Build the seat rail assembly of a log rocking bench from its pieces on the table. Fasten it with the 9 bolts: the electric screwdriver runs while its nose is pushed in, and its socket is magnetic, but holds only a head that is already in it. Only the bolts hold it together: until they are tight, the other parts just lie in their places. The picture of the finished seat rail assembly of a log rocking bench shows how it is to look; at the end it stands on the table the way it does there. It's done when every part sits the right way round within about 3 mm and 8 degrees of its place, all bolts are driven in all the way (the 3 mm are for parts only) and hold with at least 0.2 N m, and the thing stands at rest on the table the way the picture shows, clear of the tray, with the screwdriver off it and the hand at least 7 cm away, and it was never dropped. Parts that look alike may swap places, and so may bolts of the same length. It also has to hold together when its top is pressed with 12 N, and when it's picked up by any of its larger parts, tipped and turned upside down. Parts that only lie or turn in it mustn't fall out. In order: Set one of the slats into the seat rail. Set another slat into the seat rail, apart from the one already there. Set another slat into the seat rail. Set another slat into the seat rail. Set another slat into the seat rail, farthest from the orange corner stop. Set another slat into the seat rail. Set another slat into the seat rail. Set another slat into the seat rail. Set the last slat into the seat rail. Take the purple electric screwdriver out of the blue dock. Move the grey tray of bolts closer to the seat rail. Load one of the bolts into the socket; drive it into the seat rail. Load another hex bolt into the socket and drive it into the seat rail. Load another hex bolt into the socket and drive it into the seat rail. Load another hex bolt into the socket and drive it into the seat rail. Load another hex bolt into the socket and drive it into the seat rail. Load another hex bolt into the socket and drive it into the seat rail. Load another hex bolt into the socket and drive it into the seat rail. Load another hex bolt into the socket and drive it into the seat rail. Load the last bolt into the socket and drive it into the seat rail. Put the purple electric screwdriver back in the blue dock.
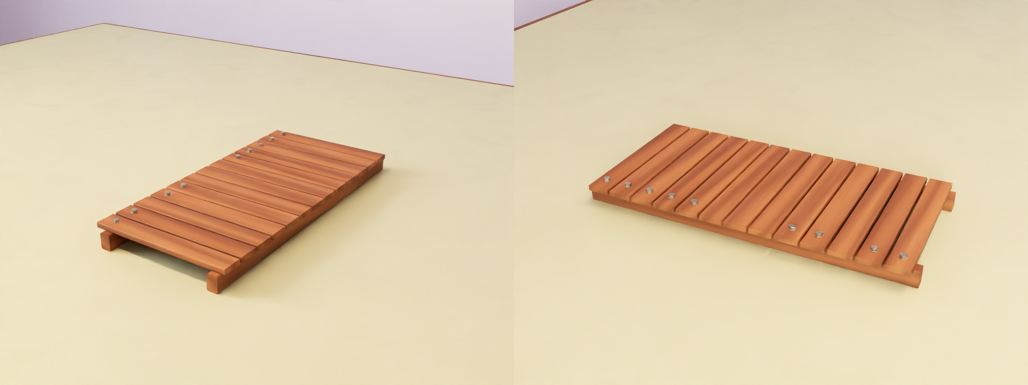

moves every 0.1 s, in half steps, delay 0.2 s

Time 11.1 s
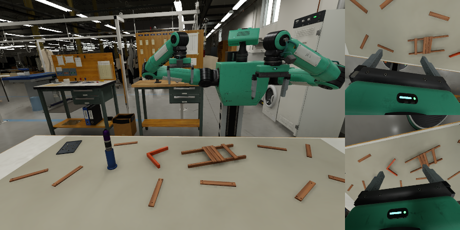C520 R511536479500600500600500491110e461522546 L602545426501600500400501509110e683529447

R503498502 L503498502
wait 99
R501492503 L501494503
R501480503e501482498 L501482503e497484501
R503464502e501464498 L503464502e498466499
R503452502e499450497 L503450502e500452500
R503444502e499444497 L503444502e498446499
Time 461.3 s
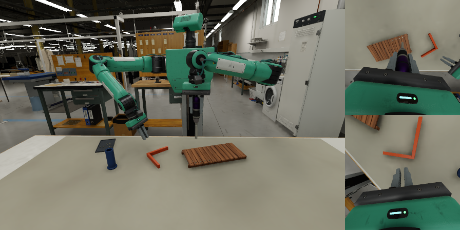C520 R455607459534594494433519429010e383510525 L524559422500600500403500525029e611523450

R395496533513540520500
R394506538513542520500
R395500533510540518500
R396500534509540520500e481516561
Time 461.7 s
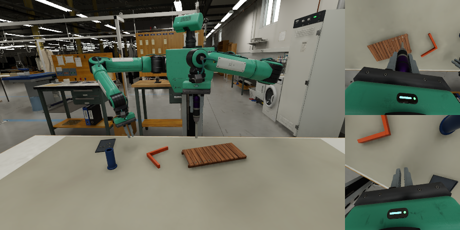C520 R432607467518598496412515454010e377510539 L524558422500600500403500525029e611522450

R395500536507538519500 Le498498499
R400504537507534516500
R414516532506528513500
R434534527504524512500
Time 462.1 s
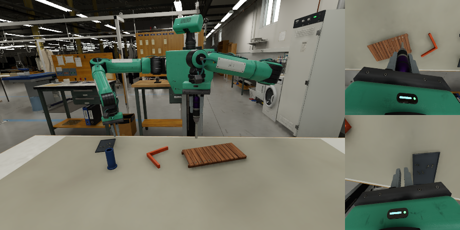C520 R409608474506600498402505481010e373512553 L524558421500600500403500525029e611521450

R464542513502514508500
R487540506
R501524503
hold
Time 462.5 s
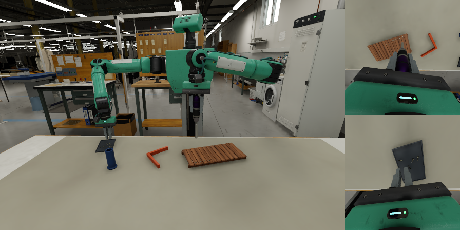C520 R400616477500600500400500492010e373515554 L524558421500600500403500525029e612521450

hold
R502496501500502500500
R502498501
hold
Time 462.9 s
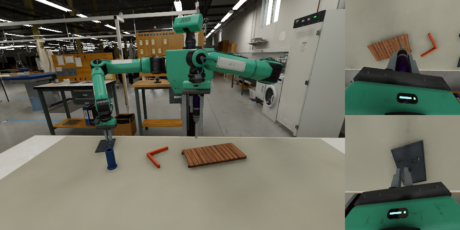C520 R400617478500600500400500493010e373515554 L524558422500600500403500525029e612521450

hold
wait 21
R496494502499506502500
R487490502499520502500
R480488502500536500500
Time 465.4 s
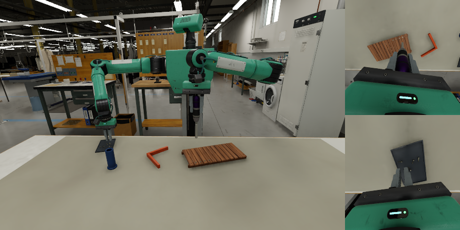C520 R400617477500600500400500495010e373515554 L524558421500600500403500525029e612521450

R478486501500546500500
R478488501500550500500
R477492502500548500500
R482500503500538500500
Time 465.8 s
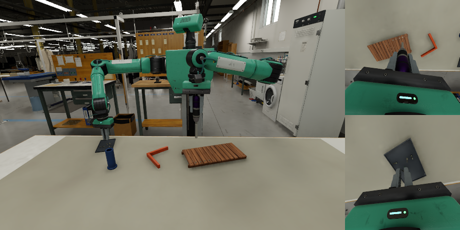C520 R395615477500600500402500521010e373515556 L524558422500600500403500525029e612521450

R490510501500524500500
R497514501500512500500
hold
hold
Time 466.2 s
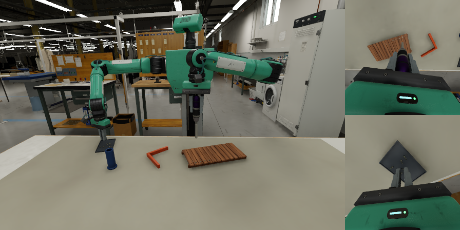C520 R392617477500600500410500544010e373516556 L524558422500600500403500525029e612521450

hold
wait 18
R502500501
R503514502499498502500
R503532502
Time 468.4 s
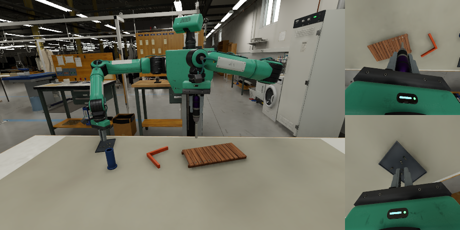C520 R392617477500600500410500544010e373516556 L524558421500600500403500525029e612521450

R503536502500498500500
R502528501500498500500
R502516501
hold
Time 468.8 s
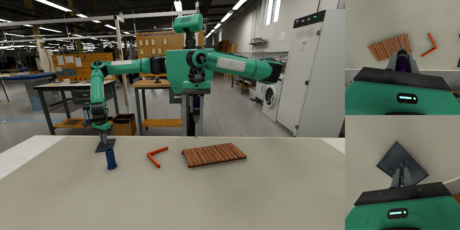C520 R392624477500600500410500543010e373518553 L524558421500600500403500525029e612521450

hold
hold
hold
hold
hold
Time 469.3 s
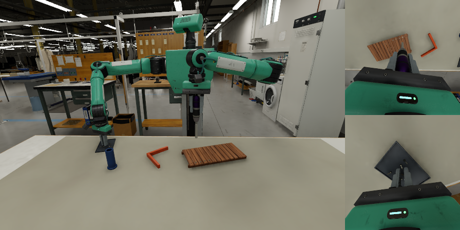C520 R392625477500600500409500543010e373518553 L524558421500600500403500525029e612521450

hold
R502500501
R502504501500498500500
R502506501
R502504501
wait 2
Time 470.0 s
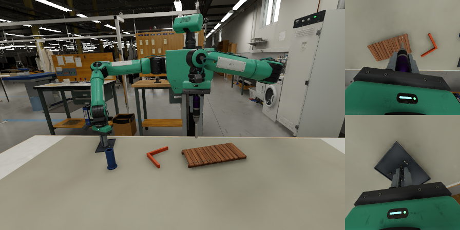C520 R392627477500600500409500542010e373519552 L524558421500600500403500525029e612521450

R502496501500500500497
hold
R502498501
R501498498
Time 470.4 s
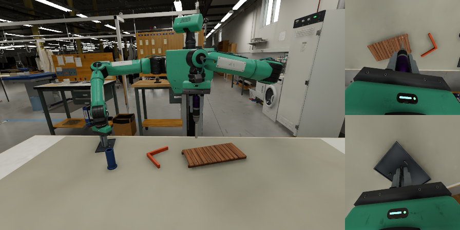C520 R392627477500600500409500542004e373519552 L524558422500600500403500525029e612521450

R499498497
R499498494
R500498496
R501498498
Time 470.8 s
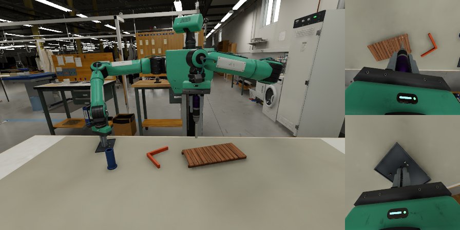C520 R392627477500600500409500542004e374519551 L524558421500600500403500525029e612521450

hold
R502500501
R502502501
R502502501
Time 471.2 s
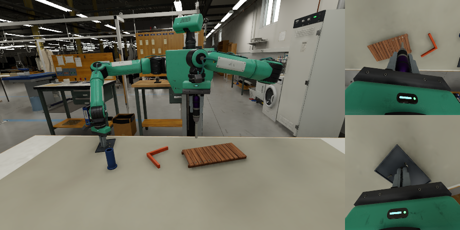C520 R391627476500600500409500542004e374519551 L524558421500600500403500525029e612521450

R502498501
hold
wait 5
R503498502500500500497
hold
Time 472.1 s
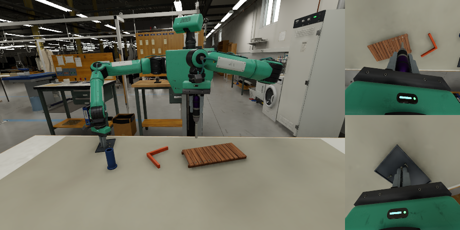C520 R391627476500600500409500542004e374519551 L524558422500600500403500525029e612521450

hold
hold
hold
R502498501499500502504
hold
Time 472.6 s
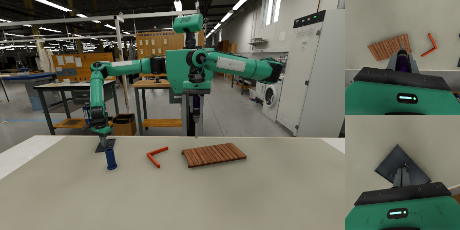C520 R391627476500600500409500542002e374519551 L524558421500600500403500525029e612521450

hold
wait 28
R502494501
R502474501 L496494500
R504452500501498498500 L489492498500498500500
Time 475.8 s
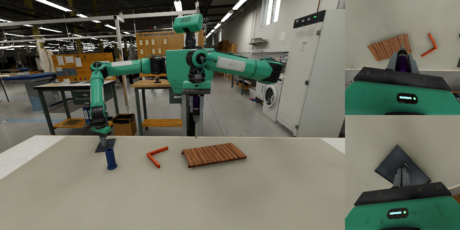C520 R391627476499600500409500542002e374519551 L524558421500600500403500525029e612521450

R516432493504488490500 L483490497
R532422487507476485500 L482488496500498500500
R557424472507466478500 L478488493500496500500
R579436460506458471500 L475488491499496502500
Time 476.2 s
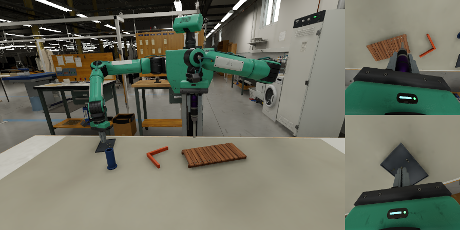C520 R394615474505600502406504534002e373516554 L521557420501600500403500524029e608521450

R591448453504454467500e516492437 L471486489499494502500
R594452450499452464500 L467484489500494500500
R594458450492450460500 L464484489500494500500
R598462448488448455500 L461484490499492502500
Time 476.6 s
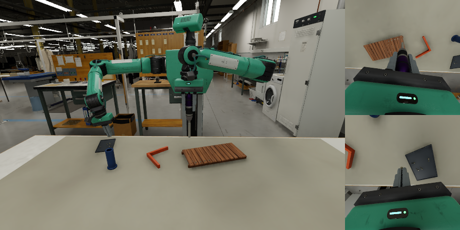C520 R410604466523597509403522507002e375515546 L515555418500600500402500521029e603519449

R599466446482450453500 L462480488499492502500
R600470445474452451500e527530441 L464482489500492500500
R602474446468454449500 L466484491500494500500
R603476444462458448500 L468486492499494502500
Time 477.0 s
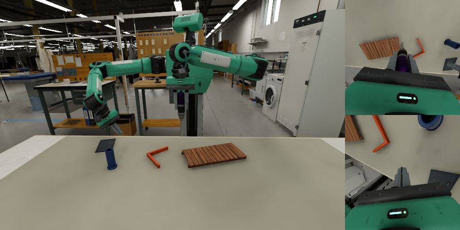C520 R432596453552584513423553464002e380520531 L506552415500600500401500515029e591516448

R602480446458462450500 L472492492
R602482441451466451500 L475492491498496499500
R602488438447474453500e538566453 L482500496
R597494438446480455500 L488508497500498500500
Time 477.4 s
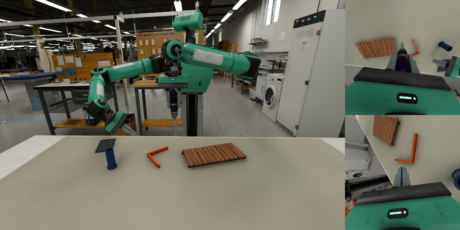C520 R451592442574567511456559433002e385527524 L500550413500600500401500512029e585514449

R592502435445484459500 L496510500
R589512433444490461500 L500508500
R587526432447494465500
R584532437450498471500
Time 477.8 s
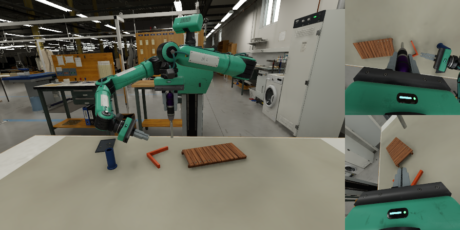C520 R473593426592539500486533407002e397547513 L497553412500600500401500510029e581516449

R582524447456502475500 L503496502
R582514459463504480500
R570502478479504489500e547528477
R553494491490504496500
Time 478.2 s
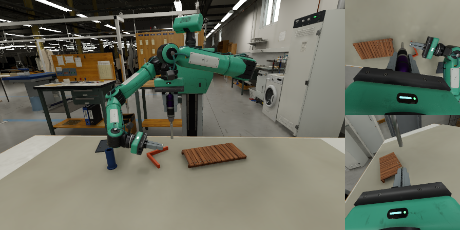C520 R491598414598518492491504401002e413562506 L497553412500600500401500510029e581516449

R530492497
hold
hold
hold
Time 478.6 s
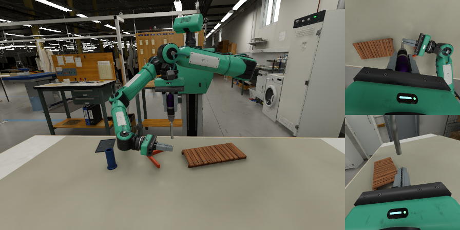C520 R498597413598516489489500401002e416563505 L497553412500600500401500510029e581516449

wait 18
L502502504
L502516504
L502528504e500512500
L502532504
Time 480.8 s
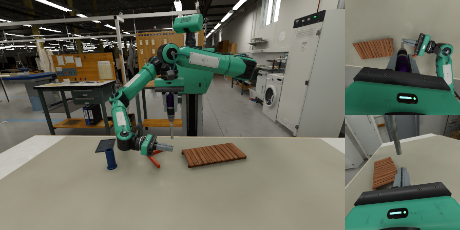C520 R498597413598516489489500401002e416563505 L497554412500600500401500510029e581517449

L502524504
L502516504
L503510502
L503504502
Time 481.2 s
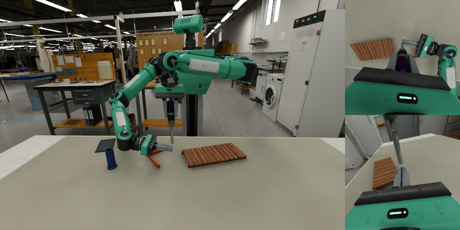C520 R498597413598516489489500401002e415564505 L497561412500600500401500510029e582520449

L502502504
L501502503
L501502503
hold
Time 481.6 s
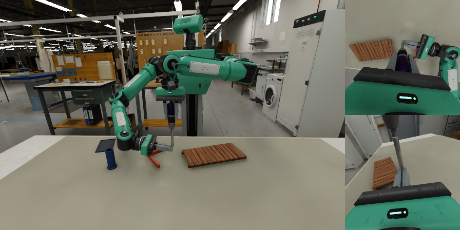C520 R498597413598516489489500401002e415564505 L497562412500600500401500510029e582520449

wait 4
L503498502
hold
L506500501
L502500504500506500500
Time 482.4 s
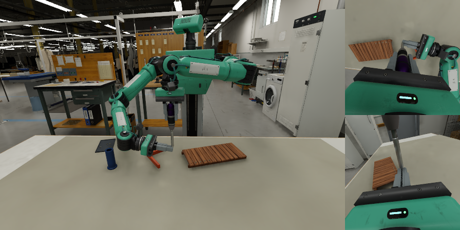C520 R498597413598516489489500401002e415564505 L497563412500600500401500510029e582521449

L498500503500514500500
L500498504498526499500
L503498502500536500500
L503498502502550501500
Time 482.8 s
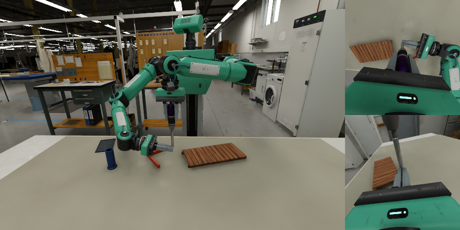C520 R498597413598517489489500401002e415564505 L497563412501600500402501517029e582521449

L499498502500566500500
L496496502500580500500
R501496503 L501496503500590500500e496492500
Re508500495 L502496504501594503500
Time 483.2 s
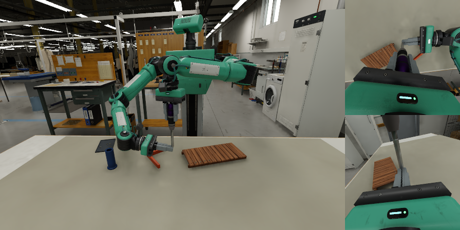C520 R498597413598516489489500401002e415564505 L497563412501600500417501556029e581521449

L502496504499588502500
L501494503500530500500
L502502504500458500500
L503498499500418500500
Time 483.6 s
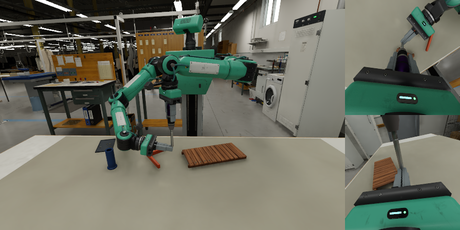C520 R498597413598516489489500401002e415564505 L497563413500600500465500594029e582519449

L504498500500408500500
L506498501500406500500
L505498503500406500500
L503498502500414500500e497504501
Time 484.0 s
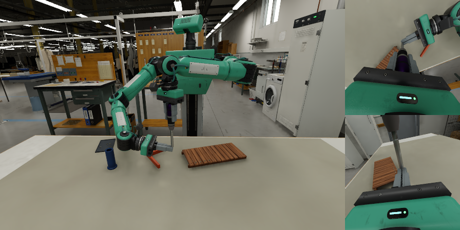C520 R498597413598516489489500401002e415564505 L497563412500600500424500566029e582520449

Re508502495 L503498502500428500500
hold
L503496502499498502500
L502502504500512500500
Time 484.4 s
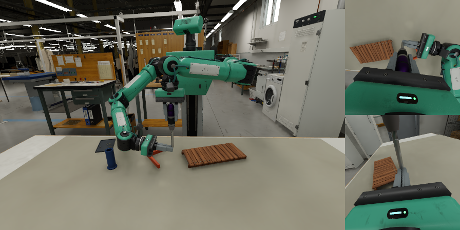C520 R498597413598516489489500401002e415564505 L497563412500600500400500505029e582520449

L502498501
hold
hold
hold
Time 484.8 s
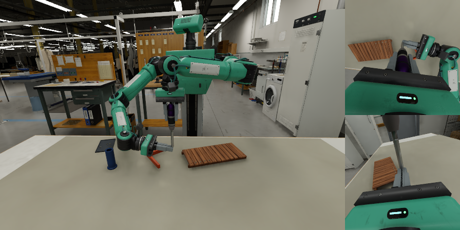C520 R498597413598516489489500401002e415564505 L497563412500600500401500510029e582520449

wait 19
R501496503498500499514
R501498503500500500508
hold
R503498502
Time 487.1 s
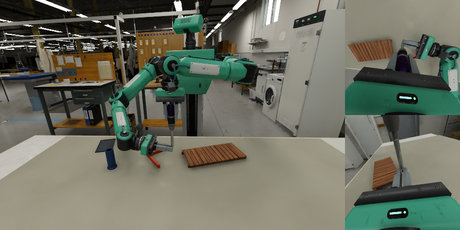C520 R498597413598516489489500401013e415564505 L497563412500600500401500510029e582520449

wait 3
R495496504
R486496503
R471494505
R458492507
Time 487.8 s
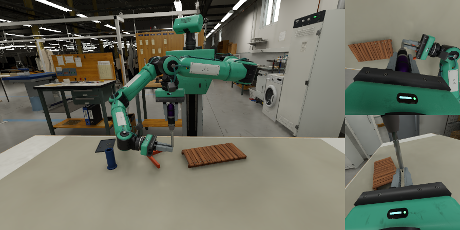C520 R497597413598516489489500401010e415564505 L497563412500600500401500510029e582520449

R450490509 L502490504
R450488509499498502497 L505484503500502500500
R472494515501496506500 L513484506500506500500
R509504524505494510497 L522494509498510499500
